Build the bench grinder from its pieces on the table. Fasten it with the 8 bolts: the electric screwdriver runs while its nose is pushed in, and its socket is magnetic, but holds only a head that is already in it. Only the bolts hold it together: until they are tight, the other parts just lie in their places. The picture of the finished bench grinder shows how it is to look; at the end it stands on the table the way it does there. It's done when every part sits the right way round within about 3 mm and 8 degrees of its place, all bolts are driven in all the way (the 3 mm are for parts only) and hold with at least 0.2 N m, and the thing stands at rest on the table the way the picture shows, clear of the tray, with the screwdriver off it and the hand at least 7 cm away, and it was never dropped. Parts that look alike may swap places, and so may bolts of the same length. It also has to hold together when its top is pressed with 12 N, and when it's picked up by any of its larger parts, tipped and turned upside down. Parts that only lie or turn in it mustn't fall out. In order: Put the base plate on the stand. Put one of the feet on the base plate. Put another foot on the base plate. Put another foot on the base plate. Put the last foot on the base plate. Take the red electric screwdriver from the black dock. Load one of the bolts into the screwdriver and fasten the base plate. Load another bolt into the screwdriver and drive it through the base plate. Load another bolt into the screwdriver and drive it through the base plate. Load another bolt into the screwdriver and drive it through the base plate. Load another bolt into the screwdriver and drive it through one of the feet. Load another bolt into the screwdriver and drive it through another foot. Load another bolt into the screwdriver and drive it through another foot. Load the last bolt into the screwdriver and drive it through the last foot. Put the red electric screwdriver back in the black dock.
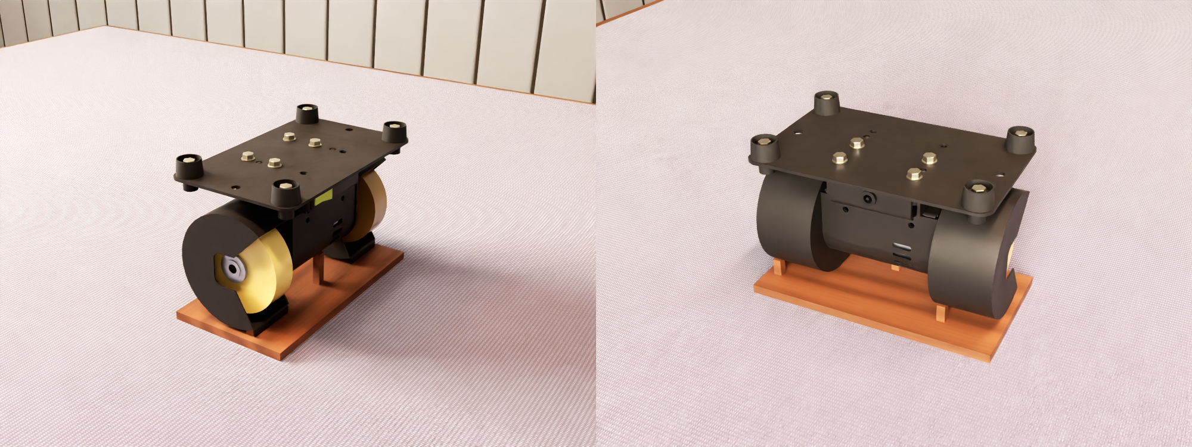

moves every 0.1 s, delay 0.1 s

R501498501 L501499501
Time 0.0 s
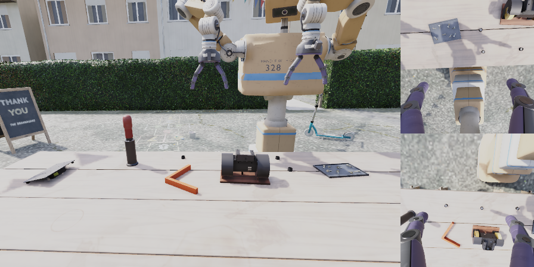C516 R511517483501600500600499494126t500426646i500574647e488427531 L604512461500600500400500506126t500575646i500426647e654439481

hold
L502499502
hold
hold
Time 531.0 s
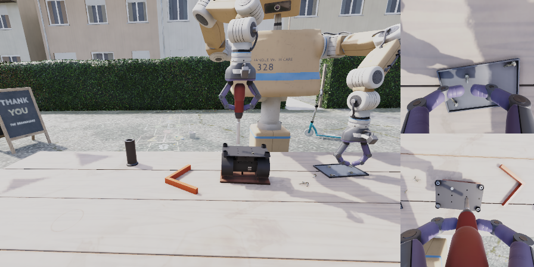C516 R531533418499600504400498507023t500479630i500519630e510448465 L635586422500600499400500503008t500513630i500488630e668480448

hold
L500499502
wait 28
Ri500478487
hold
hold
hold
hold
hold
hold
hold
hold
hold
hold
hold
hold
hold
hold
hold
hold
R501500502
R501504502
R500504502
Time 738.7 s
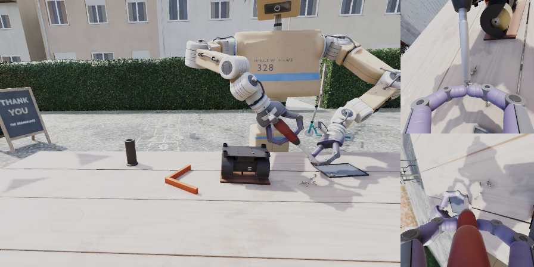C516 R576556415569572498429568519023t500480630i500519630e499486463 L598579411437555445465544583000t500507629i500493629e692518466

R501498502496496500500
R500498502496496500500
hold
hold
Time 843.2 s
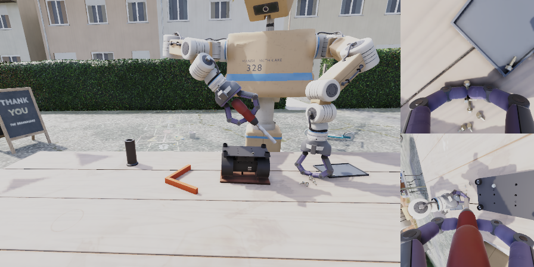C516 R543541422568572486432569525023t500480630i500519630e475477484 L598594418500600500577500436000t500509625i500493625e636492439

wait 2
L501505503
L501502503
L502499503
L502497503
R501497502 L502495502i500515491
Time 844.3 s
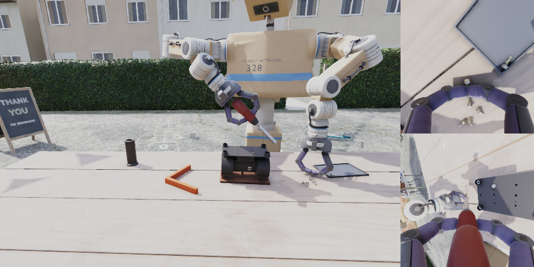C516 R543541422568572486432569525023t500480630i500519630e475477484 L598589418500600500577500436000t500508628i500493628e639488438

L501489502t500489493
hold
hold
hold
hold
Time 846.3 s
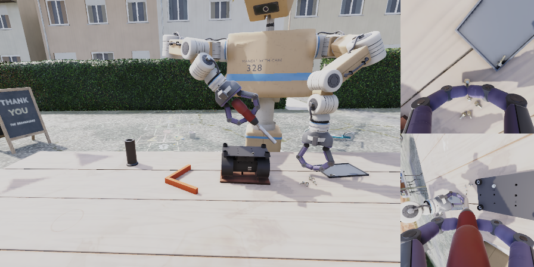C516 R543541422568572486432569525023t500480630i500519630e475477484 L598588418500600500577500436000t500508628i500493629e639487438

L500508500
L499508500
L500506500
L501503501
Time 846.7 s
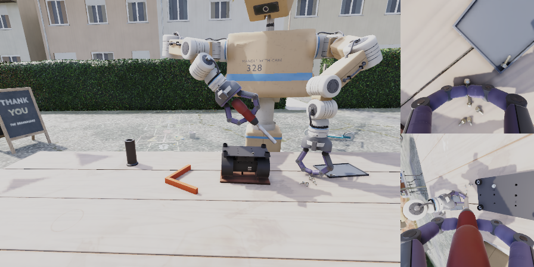C516 R543541422568572486432569525023t500480630i500519630e475477484 L598592418500600500577500436000t500508628i500493629e637490439

L501501502i500519486
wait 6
Li500518486
Lt500495497i500509494
Lt500501500i500501500
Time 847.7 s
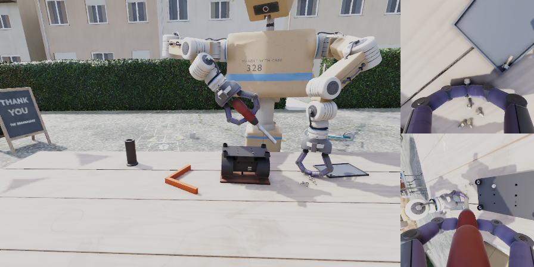C516 R543541422568572486432569525023t500480630i500519630e475477484 L598592418500600500577500436000t500508628i500493629e637491439

Lt500502500i500498500
hold
hold
Lt500501501i500498501
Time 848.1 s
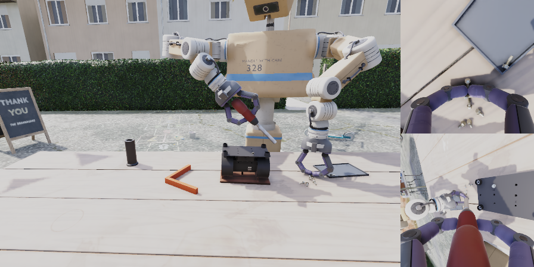C516 R543541422568572486432569525023t500480630i500519630e475477484 L598592418500600500577500436001t500510628i500492629e637491439

Li500498501
Lt500502501i500497501
Lt500502501i500497501
L500498501
L500496501t500502501
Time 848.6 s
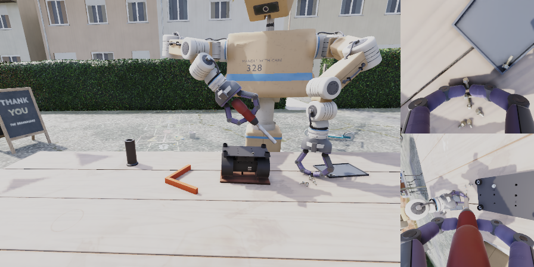C516 R543541422568572486432569525023t500480630i500519630e475477484 L598592418500600500577500436006t500512630i500489630e637491439

L501492502
L501489502i500499500
L501487500
L501488500
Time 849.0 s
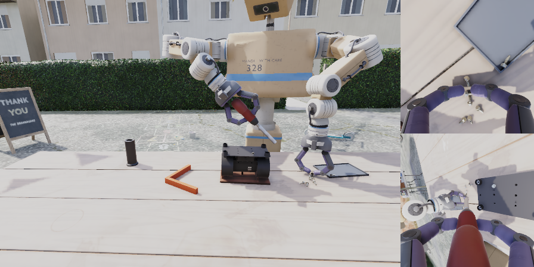C516 R543541422568572486432569525023t500480630i500519630e475477484 L597589418500600500577500436008t500513630i500488630e638488438

L502491501
L501494502
hold
hold
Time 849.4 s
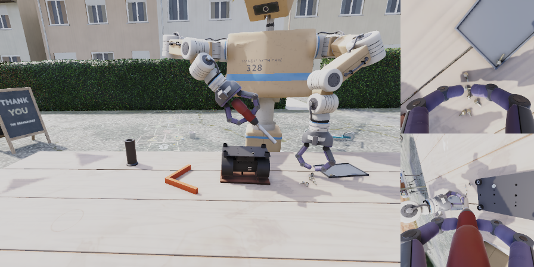C516 R543541422568572486432569525023t500480630i500519630e475477484 L598586418500600500577500436009t500513630i500488630e639487438

L501498501
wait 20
Ri500478487
hold
hold
hold
hold
hold
hold
hold
hold
hold
hold
L501501501500497500500
L502505502500492500500
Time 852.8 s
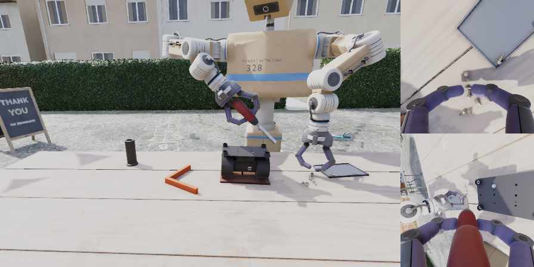C516 R543541422568572486432569525023t500480630i500519630e475477484 L598587418500600500578500438009t500513630i500488630e639487438

L502507502500488500500
L502508502500487500500e495507502
L502508502500491500500
L501506501500496500500
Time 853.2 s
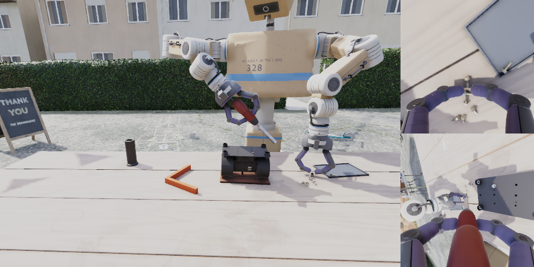C516 R543541422568572486432569525023t500480630i500519630e475477484 L598590418500600500587500451009t500513630i500488630e638490439

L501506501
L501505501
L501505501
L501505501
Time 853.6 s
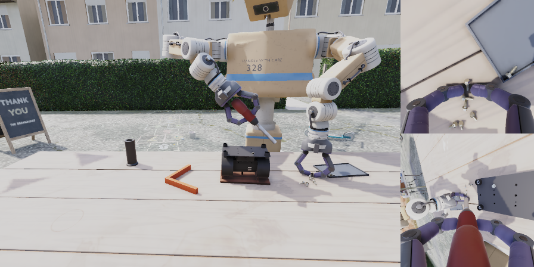C516 R543541422568572486432569525023t500480630i500519630e475477484 L598593418501600501588500453008t500513629i500488630e637492439

L501507502t500500501i500500501
L501509502
L501509502t500498500i500503499
L502509502t500493498i500511496
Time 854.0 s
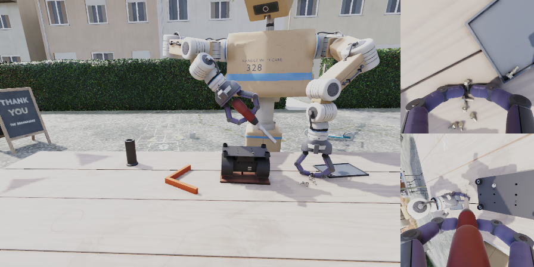C516 R543541422568572486432569524023t500480630i500519630e475477484 L598594418500600500588500453007t500512627i500488628e637492440

Lt500489495i500518491
Lt500490496i500516492
hold
hold
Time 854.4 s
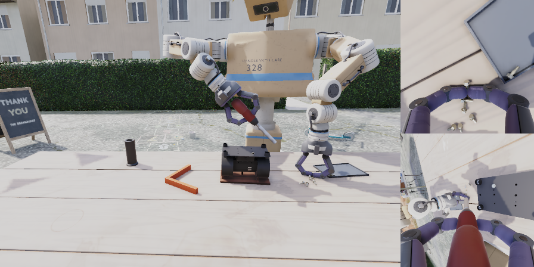C516 R543541422568572486432569525023t500480630i500519630e475477484 L598594418500600500588500453000t500508625i500493625e637493440

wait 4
L501504504
L501502504
L501499504
L501496504t500491497
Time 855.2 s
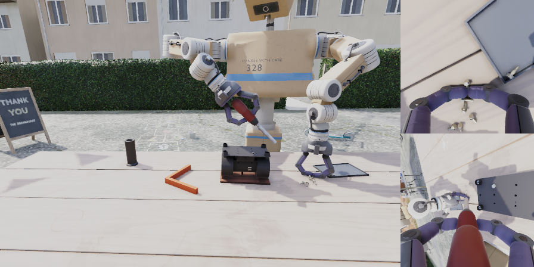C516 R543541422568572486432569525023t500480630i500519630e475477484 L598594418500600500588500453000t500509626i500493626e637492439

L501494503t500491496i500514491
L501492501i500515490
L501487500
L501479501
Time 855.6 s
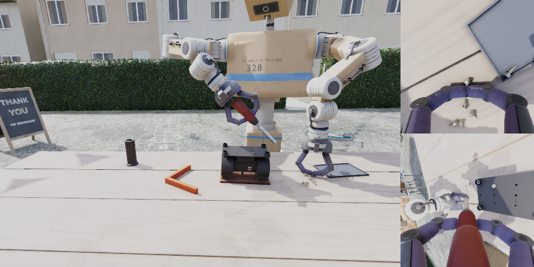C516 R543541422568572486432569525023t500480630i500519630e475477484 L598591418500600500588500452000t500508627i500493628e638490439

L501481502i500515489
hold
hold
hold
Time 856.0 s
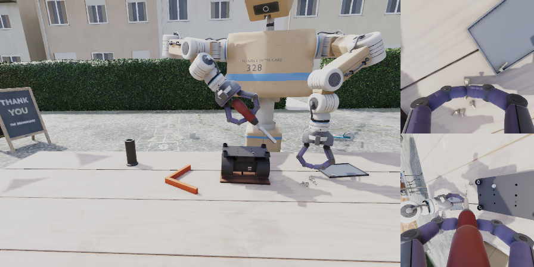C516 R543541422568572486432569525023t500480630i500519630e475477484 L598586418500600500588500452000t500508627i500493628e639487438

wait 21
L501498501
R501498503 L501497501
R502499504 L501496501500498500500
R503499506 L500493502502494501500
R503499506 L499491503505490503500i500515488
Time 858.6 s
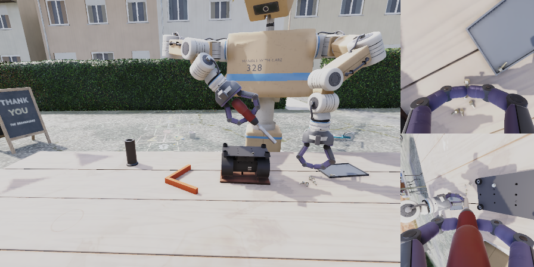C516 R543541423568572486432569525023t500480630i500519630e474477485 L598585418500600501589500454000t500508627i500493628e640487438

R504500507499499500500 L498490504508484504500
R507501510 L497490504510479505500
R508502512499499501500 L495491506511475506500
R507501514 L494493507512474506500
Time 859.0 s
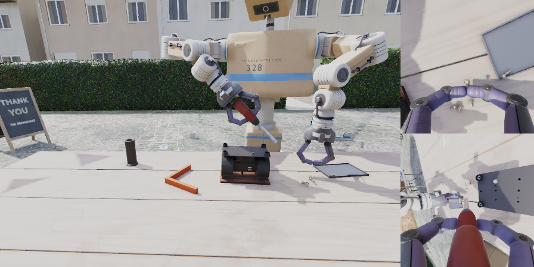C516 R545542426568572486432569523023t500480630i500519630e473478486 L596581419492599512597510480000t500508627i500493628e643488437

R508502515499499501500 L493494508513473506500
R510505516 L493495509513473506500
R512506516499499500500 L493497510512474507500
R512505516499498500500 L494498510512474507500
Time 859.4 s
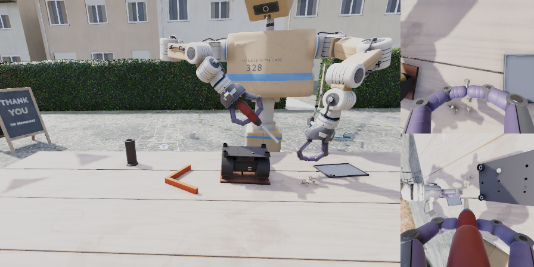C516 R549544432567572486431569521023t500480630i500519630e471480488 L592579423476594525595518524000t500508627i500493628e649493438

R512505514 L494497510512474506500e520513503
R512507510 L493497510512474506500
R512508508499499500500 L493498509513473507500
R512509508 L493498508513473507500
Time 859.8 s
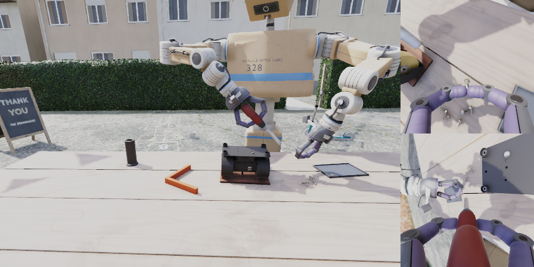C516 R554548437568572486430569520023t500480630i500519630e471483487 L588579426457586528576518562000t500508627i500493628e660500440

R511507506 L493498508512474507500
R509504504 L493499509512474507500
R507503502 L493499509512475506500
R506504501499500501500 L494499508510478505500
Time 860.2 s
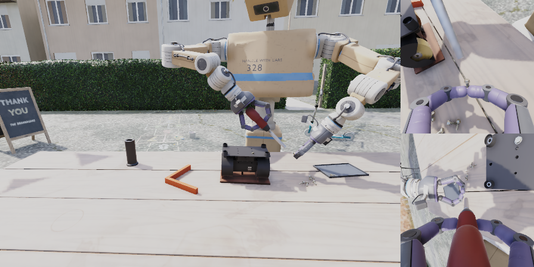C516 R559551438568572486430569519023t500480630i500519630e473486486 L585579429440576522544509589000t500508627i500493628e671510446

R504503501 L496499507507484504500
R503501501 L498498505504490503500
R502500501 L499498503502495502500
R501500501 L500498502
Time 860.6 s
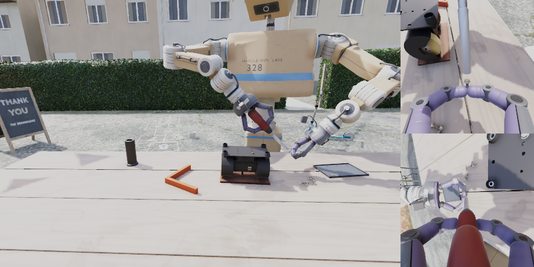C516 R561553438567573486430569518023t500480630i500519630e475487485 L583578431432572516524501597000t500508627i500493628e675514450

R501500501
hold
hold
hold
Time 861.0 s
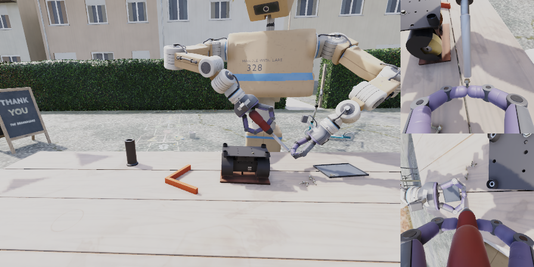C516 R561554438567573486430569518023t500480630i500519630e475487485 L584578431432571516523501597000t500508627i500493628e676514450

hold
hold
hold
hold
hold
hold
hold
Li500516488
hold
hold
hold
hold
hold
hold
hold
hold
hold
hold
hold
hold
hold
hold
hold
hold
hold
hold
hold
hold
hold
hold
Lt500492495
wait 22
R500499501 Li500516487
R501500500
R501501500
R501500500
R501499501497497501500
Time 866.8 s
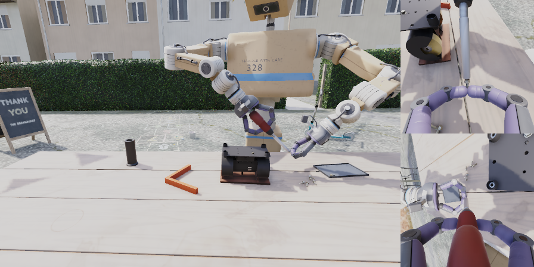C516 R561555437567573486430569518023t500480630i500519630e476487485 L584578431432571516523501597000t500508627i500493628e676514450

R501499501495494501500
R500499501498498500500
R500499502504504499500
R500498502507508499500
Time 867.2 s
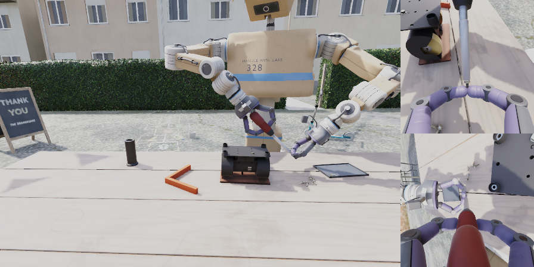C516 R562555437567573486429569514023t500480630i500519630e476488485 L584578431432571516523501597000t500508627i500493628e676514450

R500498501507508499500
hold
R501499501499498500500
R501498501496496501500
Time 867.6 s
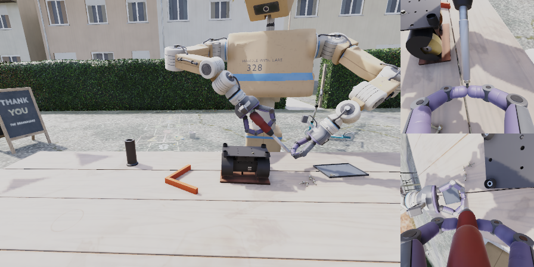C516 R562555437567573486431568525023t500480630i500519630e476488485 L584578431432571516523501597000t500508627i500493628e676514450

R500498501496496501500
R499498501
hold
hold
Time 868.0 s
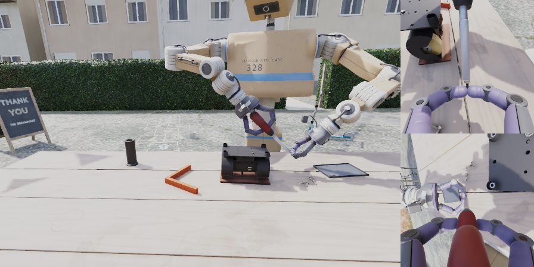C516 R562555437567573486430569519023t500480630i500519630e476488485 L584578431432571516523501597000t500508627i500493628e676514450

hold
hold
hold
hold
hold
hold
hold
hold
hold
hold
hold
hold
hold
hold
hold
hold
hold
Lt500492496
Ri500478486
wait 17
R499497502
R498496502499499500500
R499497502
R501499502499499500500
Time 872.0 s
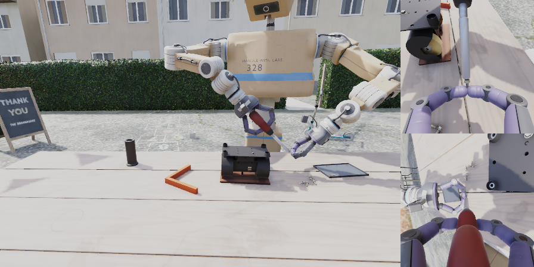C516 R561554437567573486429569517023t500480630i500519630e475487485 L583578431432571516523501597000t500508627i500493628e676514450

hold
R501499501498498501500
R501498501495495502500
R501498501
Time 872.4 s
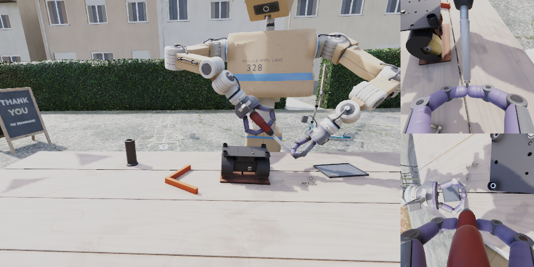C516 R562555437567573486428568512023t500480630i500519630e476487484 L584578431432571516523501597000t500508627i500493628e676514450

R501498501502502499500
R501499501506507498500
R500499501507508498500
R500499502505505499500
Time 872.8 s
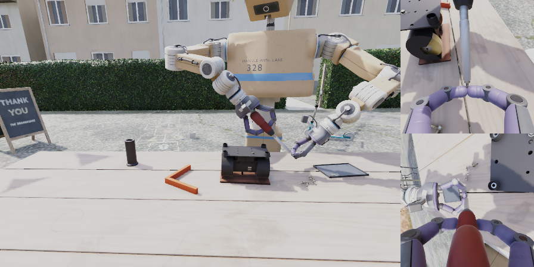C516 R562555437568572486431569521023t500480630i500519630e476488485 L584578431432571516523501597000t500508627i500493628e676514450

R500499502501500500500
R500498501497497501500
R500498501496496501500
R500498502497497501500
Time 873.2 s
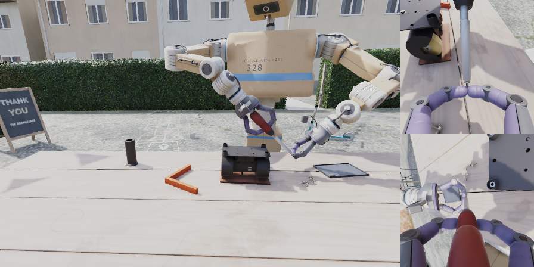C516 R562555438567573486430569518023t500480630i500519630e476488485 L584578431432571516523501597000t500508627i500493628e676514450

hold
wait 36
R499498501
R498497501
R498497502
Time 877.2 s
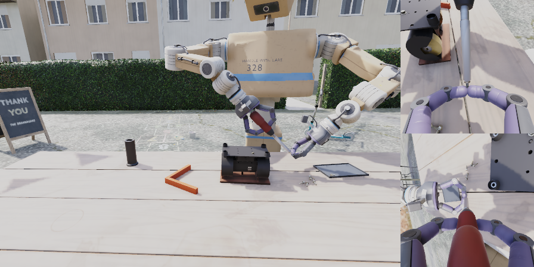C516 R562555438567573486429569517023t500480630i500519630e476487485 L584578431432571516523501597000t500508627i500493628e676514450

R499497502
R500497501
R501498501
R502499501499499500500
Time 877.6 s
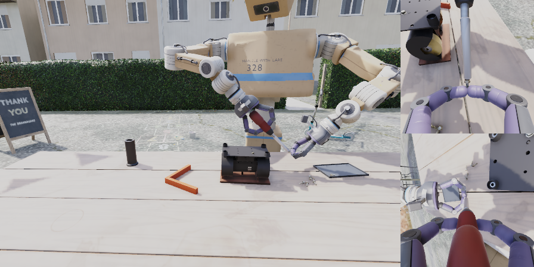C516 R562554438567573486429569517023t500480630i500519630e476487485 L583578431432571516523501597000t500508627i500493628e676514450

R501499500496496501500
R500499501495495501500
R500499501499499500500
R500499502504505499500
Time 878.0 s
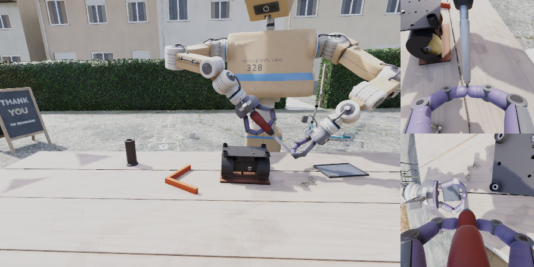C516 R562555438567573486428569510023t500480630i500519630e476487484 L584578431432571516523501597000t500508627i500493628e676514450

R500499502507508498500
R500499501507508498500
R500498501503503500500
R501497501499498501500
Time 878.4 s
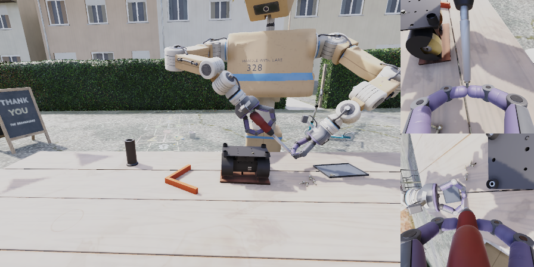C516 R562555438568572486431569523023t500480630i500519630e476488485 L584578431432571516523501597000t500508627i500493628e676514450

R501497501497496501500
R500497502496496501500
hold
hold
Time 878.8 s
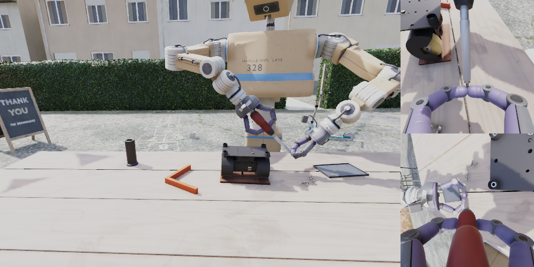C516 R562555438567573486429569517023t500480630i500519630e476488484 L584578431432571516523501597000t500508627i500493628e676514450

hold
hold
hold
hold
hold
hold
hold
hold
hold
hold
Ri500478487
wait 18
Lt500493496
hold
hold
hold
hold
hold
hold
hold
hold
hold
hold
hold
hold
R499498501
R498497501
hold
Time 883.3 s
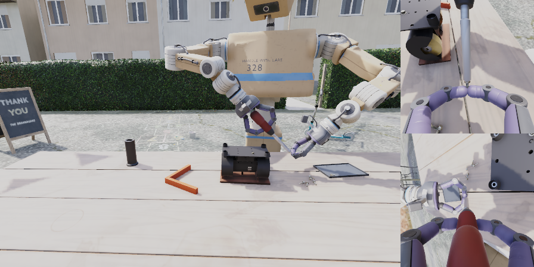C516 R562554438567573486429569517023t500480630i500519630e476487485 L584578431432571516523501597000t500508627i500493628e676514450

hold
hold
R500499501
R501499501498499500500
R501499501495495501500
